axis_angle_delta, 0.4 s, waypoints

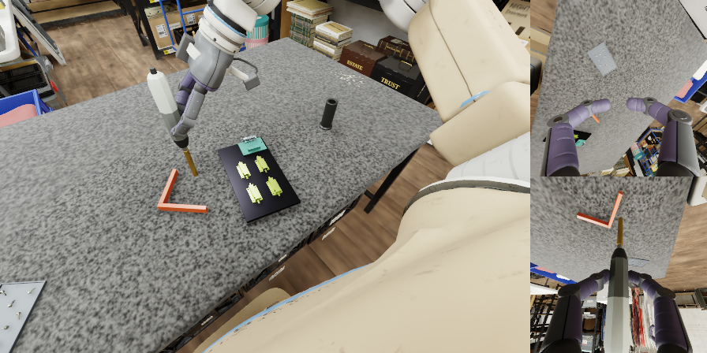R 423 -109 294, 20 57 -79, -93 36 2, 20, tips 0 -18 146, 0 18 146. L 388 369 378, 34 0 -94, 81 50 30, 20, tips 0 18 130, 0 -18 131. Base. Head -37 52. Camera 87 -45 538, 49 -37 -79, -60 -80 0

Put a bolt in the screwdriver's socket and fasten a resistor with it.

right position: -0.1 -0.1 -1.3; rotation: -0.49 0.41 0.77 0.1; gripper: 0.5; thumb: 0.0 3.2 -1.7; index: 0.0 -4.6 -3.3
left position: -0.1 0.0 -1.3; gripper: 2.0; thumb: 0.0 0.0 0.0; index: 0.0 0.0 0.0
base: 0.0 0.0 0.0
